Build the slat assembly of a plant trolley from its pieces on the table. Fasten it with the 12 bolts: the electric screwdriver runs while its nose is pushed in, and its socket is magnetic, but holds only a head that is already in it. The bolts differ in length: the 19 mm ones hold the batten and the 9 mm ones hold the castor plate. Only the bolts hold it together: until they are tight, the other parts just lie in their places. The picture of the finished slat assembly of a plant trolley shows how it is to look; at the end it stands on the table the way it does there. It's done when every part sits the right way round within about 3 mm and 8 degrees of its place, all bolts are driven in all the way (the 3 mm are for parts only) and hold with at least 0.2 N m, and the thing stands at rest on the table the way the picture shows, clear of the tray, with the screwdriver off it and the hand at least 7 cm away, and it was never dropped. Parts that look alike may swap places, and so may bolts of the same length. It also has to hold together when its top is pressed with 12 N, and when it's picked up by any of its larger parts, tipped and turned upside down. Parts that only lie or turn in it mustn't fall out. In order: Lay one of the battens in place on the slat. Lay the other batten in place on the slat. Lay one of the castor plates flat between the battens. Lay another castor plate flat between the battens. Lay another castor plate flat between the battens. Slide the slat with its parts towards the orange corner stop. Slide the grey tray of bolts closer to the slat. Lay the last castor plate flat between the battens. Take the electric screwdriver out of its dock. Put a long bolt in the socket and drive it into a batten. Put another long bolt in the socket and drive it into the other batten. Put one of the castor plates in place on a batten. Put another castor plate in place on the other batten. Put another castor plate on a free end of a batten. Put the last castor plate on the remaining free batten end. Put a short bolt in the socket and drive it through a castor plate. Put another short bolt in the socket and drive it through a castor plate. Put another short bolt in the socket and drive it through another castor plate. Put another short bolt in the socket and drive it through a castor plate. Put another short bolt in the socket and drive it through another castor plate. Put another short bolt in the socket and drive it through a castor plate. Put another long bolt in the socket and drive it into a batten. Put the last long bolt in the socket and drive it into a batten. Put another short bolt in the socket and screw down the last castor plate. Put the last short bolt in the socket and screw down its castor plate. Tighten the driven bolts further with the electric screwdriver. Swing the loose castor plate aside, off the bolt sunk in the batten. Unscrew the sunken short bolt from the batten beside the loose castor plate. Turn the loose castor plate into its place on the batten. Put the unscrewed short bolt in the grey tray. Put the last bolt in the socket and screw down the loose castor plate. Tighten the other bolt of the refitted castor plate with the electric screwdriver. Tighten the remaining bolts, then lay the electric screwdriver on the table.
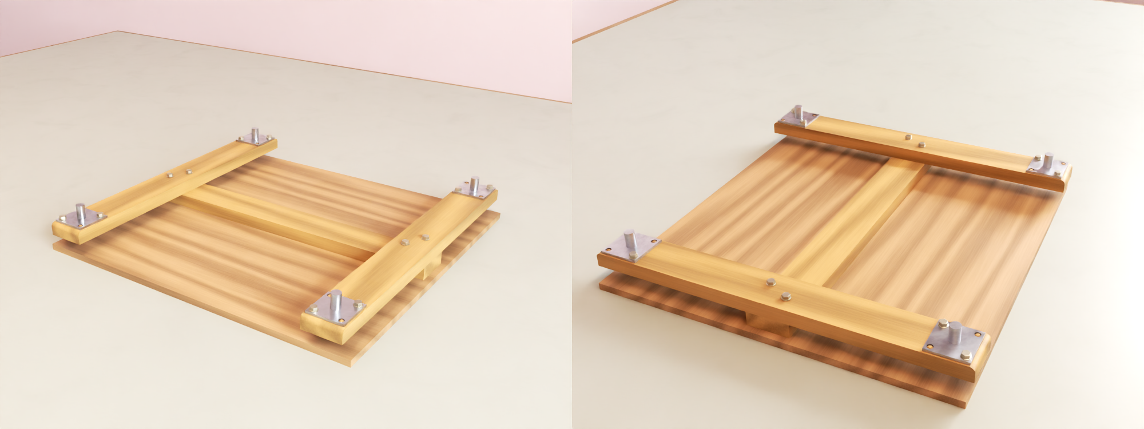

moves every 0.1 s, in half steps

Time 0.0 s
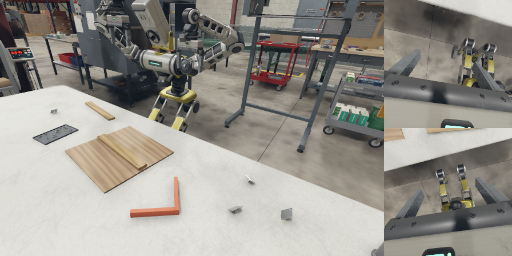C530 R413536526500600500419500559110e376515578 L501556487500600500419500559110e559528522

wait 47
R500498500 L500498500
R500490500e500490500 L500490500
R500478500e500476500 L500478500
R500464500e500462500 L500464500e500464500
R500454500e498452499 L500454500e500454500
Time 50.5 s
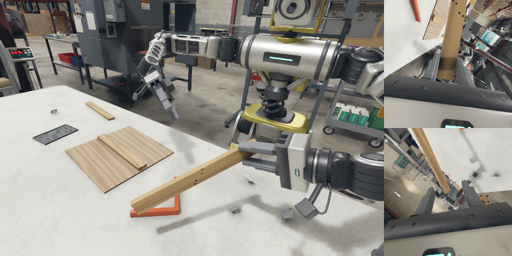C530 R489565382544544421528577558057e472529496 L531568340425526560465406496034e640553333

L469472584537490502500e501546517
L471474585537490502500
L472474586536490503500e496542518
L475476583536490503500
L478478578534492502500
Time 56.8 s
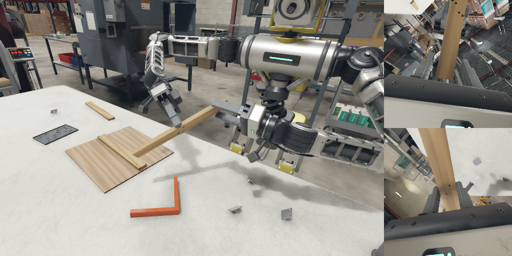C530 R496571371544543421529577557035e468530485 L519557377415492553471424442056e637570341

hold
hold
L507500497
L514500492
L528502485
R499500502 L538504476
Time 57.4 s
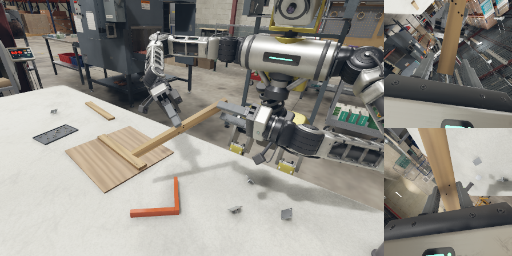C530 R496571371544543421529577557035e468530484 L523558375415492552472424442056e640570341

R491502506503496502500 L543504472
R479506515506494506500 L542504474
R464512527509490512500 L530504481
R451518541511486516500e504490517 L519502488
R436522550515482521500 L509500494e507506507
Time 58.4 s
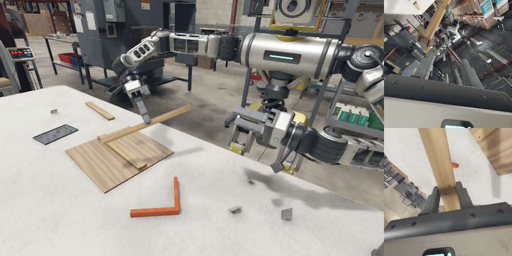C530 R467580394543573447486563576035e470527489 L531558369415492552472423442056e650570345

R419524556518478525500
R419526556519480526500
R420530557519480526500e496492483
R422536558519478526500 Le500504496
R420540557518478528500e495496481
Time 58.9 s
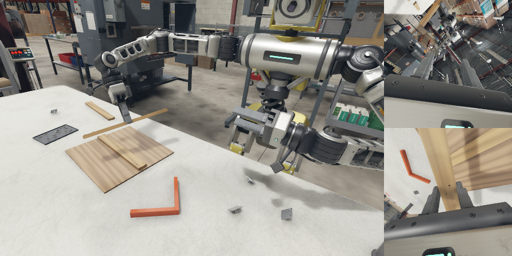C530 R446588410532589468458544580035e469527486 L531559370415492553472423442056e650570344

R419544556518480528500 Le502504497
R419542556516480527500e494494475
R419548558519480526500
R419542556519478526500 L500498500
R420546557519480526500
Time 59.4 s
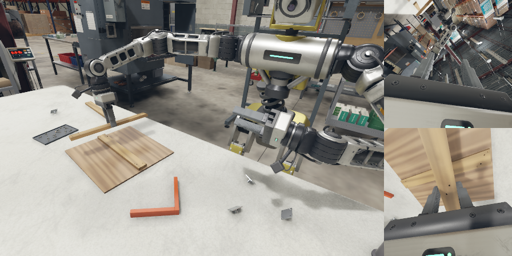C530 R424600425515598489436518575035e467527480 L531558370415492553472424442056e650570345

R424542551516482524500
R429542546514482523500
R446542535510486518500
R465542523507492511500
R484540511505496508500
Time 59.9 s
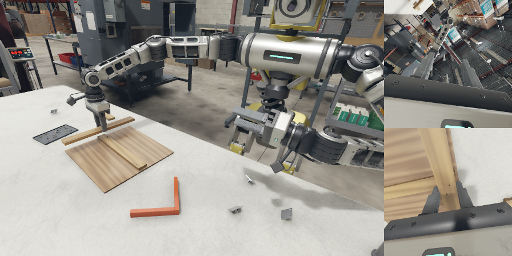C530 R410611435501600499426501567035e467532473 L531558370415492553472424442056e650570345

R496536502
R500526500
R498516499
hold
hold
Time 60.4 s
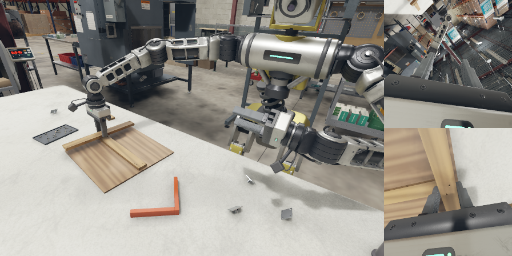C530 R410616435499600500426500567035e467535471 L531558370415492553472424442056e650570345

hold
R502500501
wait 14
R500502500
R500506500
R498508499
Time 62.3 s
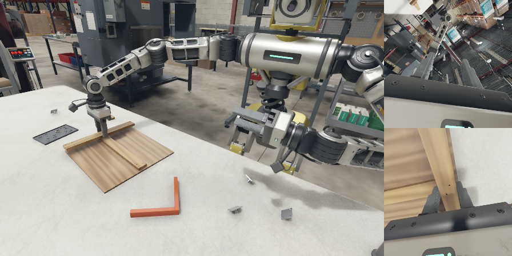C530 R410616435500600500426500567035e467535471 L531558370415492553472424442056e650570345

R498506499
hold
R503500499
R502500501
R499500502
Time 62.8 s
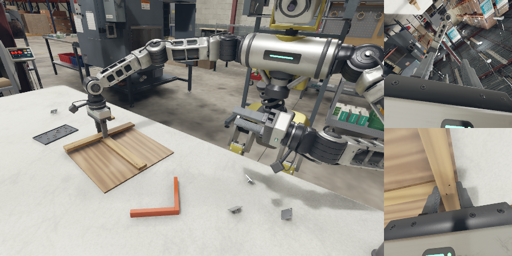C530 R410617435499600500426500567035e467536471 L531558370415492553472424442056e650570345

R497502501
hold
R498502499
R500504500
R500504500500500500500
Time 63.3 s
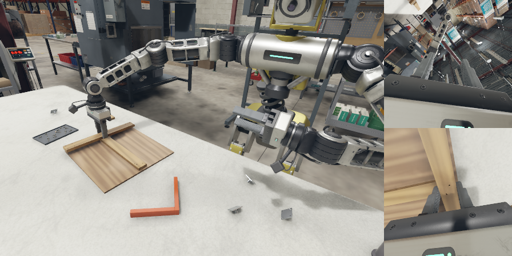C530 R410618435500600500426500567035e467536470 L531558370415492553472423442056e650570345

hold
hold
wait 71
R500504500500500500516
hold
hold
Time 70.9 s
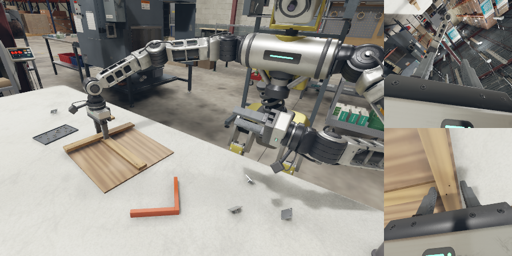C530 R410618435500600500426500567051e467536470 L531558370415492553472424442056e650570345

hold
R501498498
R500492500
R499484502
R497472505502496501500
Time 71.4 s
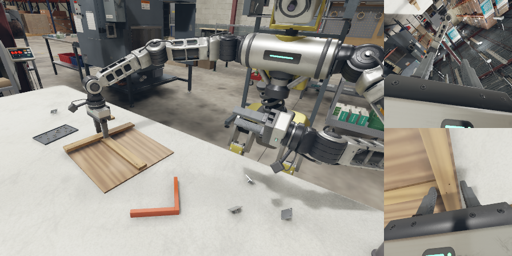C530 R410616435500600500425500567051e467535471 L531558370415492553472424442056e650570345

R496462510502492501504
R490458524505482503500
R483462543510470506500
R476470565517454511500
R471480581520444513500
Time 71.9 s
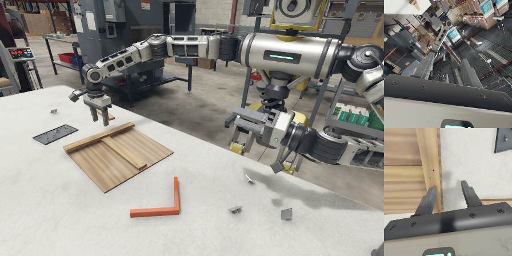C530 R406606446493599508410490543055e467531478 L531558370415492553472424442056e650570345

R469488589523438512500
R468492590527436510505
R467494592529436506500
R467498592532436506497e510494534
R468502593535438505500
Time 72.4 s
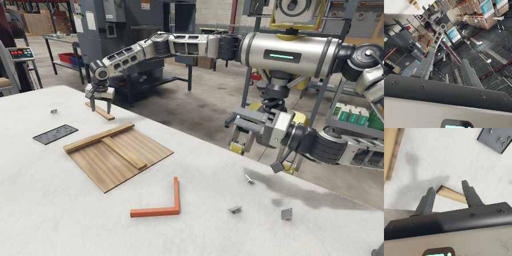C530 R397604470476594525404480482057e470529489 L531558370415492553472423442056e650570345

R471504593537438502500
R471508593538442500500
R470510590537444497500
R474518576533454497500
R479524557527464498500
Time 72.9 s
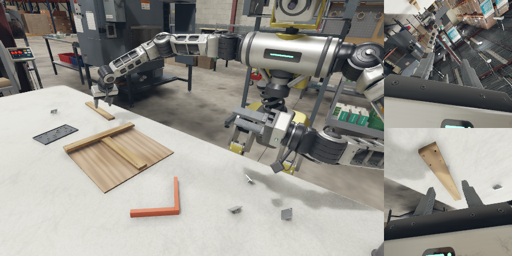C530 R390608493462584538424495435057e472530495 L531558370415492553472424442056e650570345

R485530535517476499500
R493532519510488499500
R499526506504496500500
R500518500
R501510498
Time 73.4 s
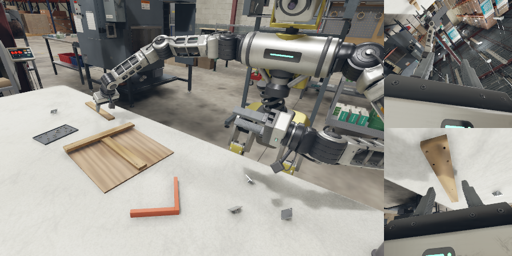C530 R389614496459582541430501428057e471533493 L531558370415492553472423442056e650570345

hold
hold
hold
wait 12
R500506500
R500512500
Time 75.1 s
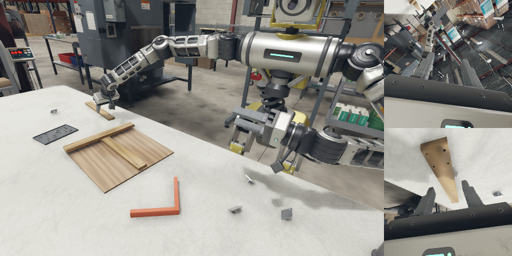C530 R389615496459582541430500428057e471534492 L531558370415492553472424442056e650570345

R500520500
R499524502
R499522502
R500516500
R500508500
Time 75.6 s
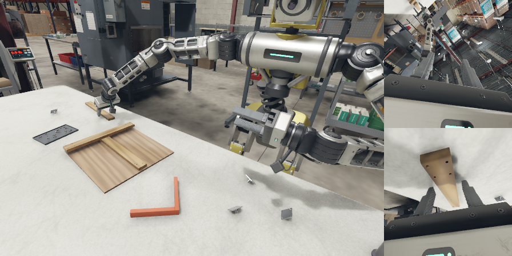C530 R389620497459582541430501428057e470536489 L531558370415492553472424442056e650570345

hold
hold
R500500500500500500460
R500500500500500500460
R500500500500500500460
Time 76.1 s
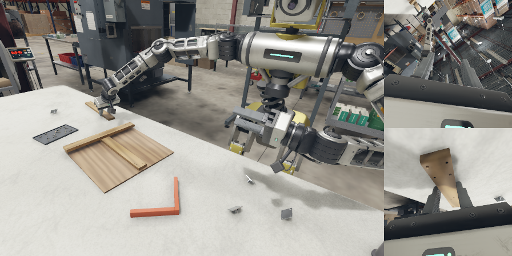C530 R389620497459582541430500428034e470537489 L531558370415492553472424442056e650570345

R500500500500500500490
R500500500500500500490
R500500500500500500490
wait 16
R500494500
R501486498
R500472500
R498454499
R503444495500496500500
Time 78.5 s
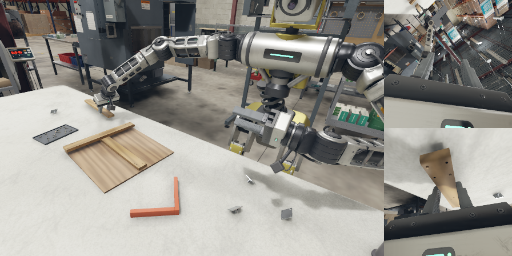C530 R388615496459582541430501428034e471534493 L531558370415492553472424442056e650570345

R513442482500490500500
R529454468500484500500
R542470451500476500500
R553482437500468500500
R559486428500464500500
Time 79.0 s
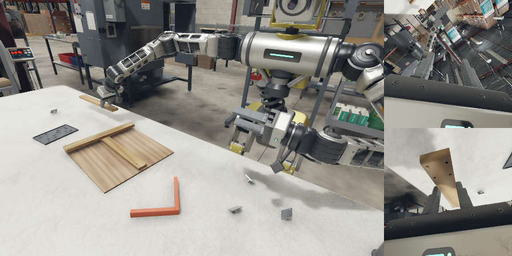C530 R395605488453582534442500419034e477529506 L531558370415492553472424442056e650570345

R562488426500462500500
R566490423500462500500
R570490425500462500500
R569488427501462498500
R569488427501462498500
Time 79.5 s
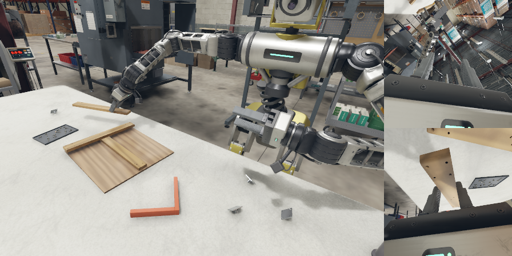C530 R414601466444582514476501403034e482528514 L531558370415492553472424442056e650570345

R568490424500464500500e508506510
R566494423500462500500
R566498423498462499500
R568504420498462499500
R571510419500462500500
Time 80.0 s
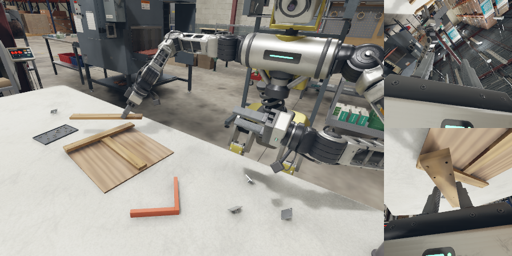C530 R432600446443582494511500401034e482529514 L531558370415492553472423442056e650570345

R569512418500462500500
R567514422500462500500
R566512421500462500500e475500461
R567510422500462500500
R571510424500462500500e474500451
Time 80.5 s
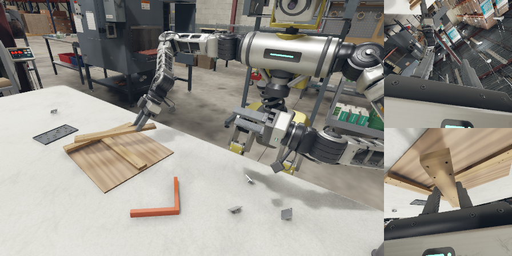C530 R450603424448582475545501411034e476530504 L531558370415492552472423442056e650569345

R572512429500462500500
R566508431498464499500
R563510433500466500500e477504446
R551514440500472500500
R536522457500480500500
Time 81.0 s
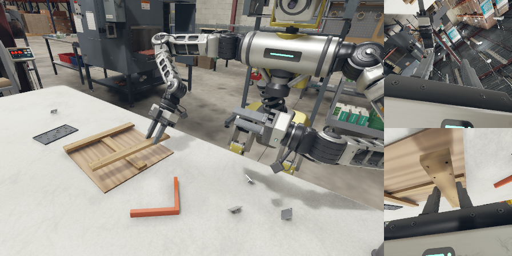C530 R467606406459582460570501429034e470531490 L531559370415492552472424442056e650569345

R524532477500488500500
R511534490498494499500
R503530499
R499520502
R499512502
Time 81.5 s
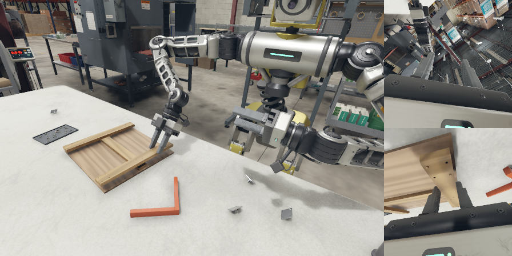C530 R470613403462582457574500433034e469534485 L531558370415492553472423442056e650569345

hold
hold
hold
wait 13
R500506500499500502500
R500510500
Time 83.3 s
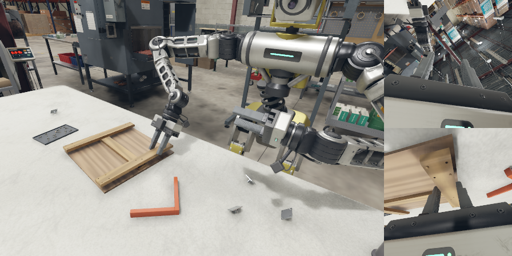C530 R470614403462582457574500433034e469534485 L531558370415492553472424442056e650569345

R500508500
R499504497
R501502498
R503504499
hold
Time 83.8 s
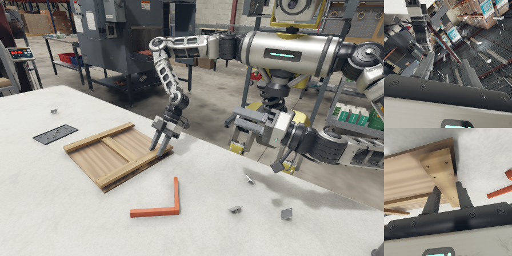C530 R471616403461581457574500433034e469535484 L531558370415492553472423442056e650569345

R499502502
R497500501
R498500499
R498502499
hold
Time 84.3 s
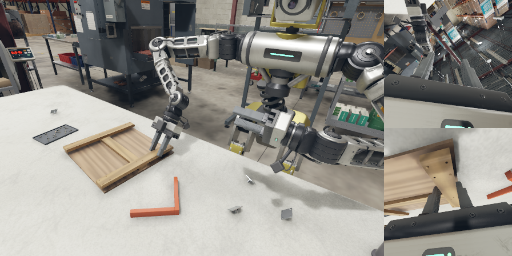C530 R471616403461582457574500433034e469535484 L531558370415492553472424442056e650569345

hold
hold
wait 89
R500502500500500500516
L501502498496500500500
R500502500 L505506496489500498500
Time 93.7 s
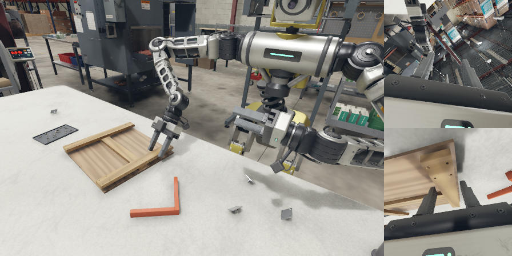C530 R470616403461581457574500433050e469535484 L531558370415492553472423442056e650569345

R500498500 L511514493478500498500
R500492500 L516522489467500496500
R501482498 L521526485455502496500
R501474498 L526532481446504492500
R500468500 L527534479441506492500
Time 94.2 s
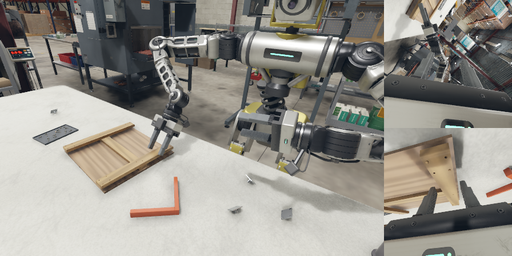C530 R470613403461581457575500433050e469534486 L536564366416513553468409472056e654561342

R500466500 L529534480441510492503
R500472500 L531534479444514491500
R502480501 L531534479444516491497
R500488500 L530534478444520491500
L527536479445522490500
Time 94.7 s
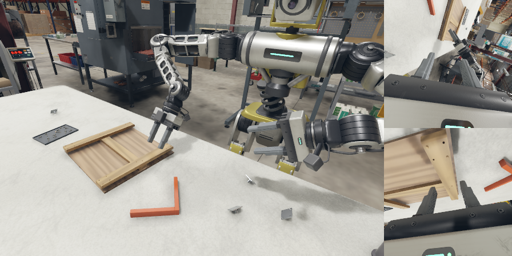C530 R471607403461581457574500433050e469532488 L544573361425545548462411525055e657552338

R500500500 L528536477448524489500
L530536481449528487500
L530536481452530487500
L530538481452532487500
L533538478455534486500e490482489
